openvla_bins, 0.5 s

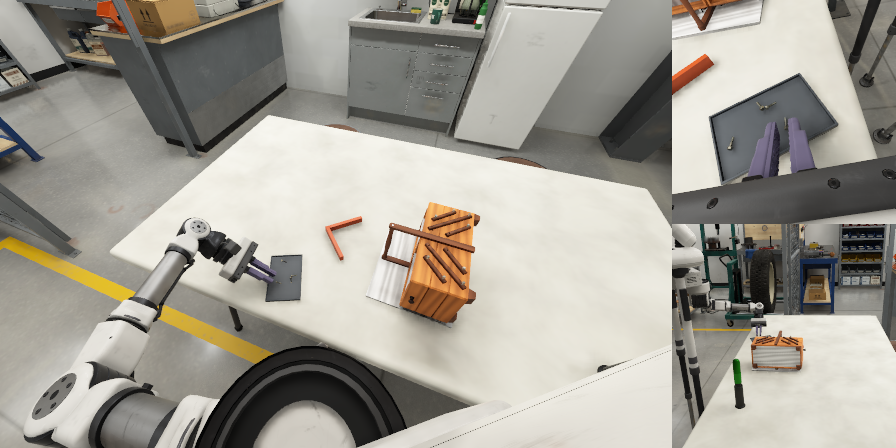R -186 147 715, 76 55 34, -24 73 -64, 12. Base. Head -16 49. Camera 667, 0 -65 -76

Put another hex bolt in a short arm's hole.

137 136 133 128 127 127 28 128 128 128 128 128
